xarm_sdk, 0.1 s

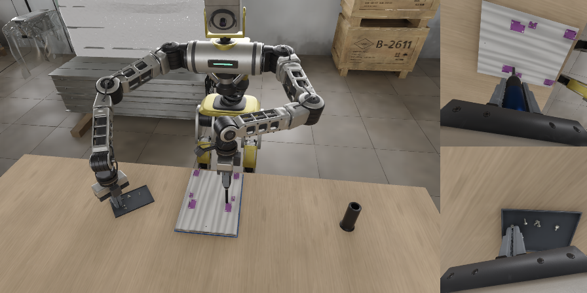R 542 -335 775, 1 0 -100, -82 57 -1, 2. L 483 67 903, 0 -1 -100, -100 -4 0, 31. Base. Camera 1140 176 1590, -76 -15 -63, -17 99 -3
right.set_servo_cartesian([541.5, -334.7, 775.2, -179.6, 0.0, -125.0])
right.set_gripper_position(15)
left.set_servo_cartesian([483.4, 67.2, 902.5, 179.9, -0.3, -87.8])
left.set_gripper_position(237)
base.move(0.0, 0.0, 0.0)

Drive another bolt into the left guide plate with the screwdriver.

right.set_servo_cartesian([542.1, -331.9, 792.7, -179.9, 0.1, -124.5])
right.set_gripper_position(37)
left.set_servo_cartesian([483.7, 68.4, 892.6, 180.2, 0.1, -87.8])
left.set_gripper_position(2)
base.move(-0.1, 0.0, 0.0)
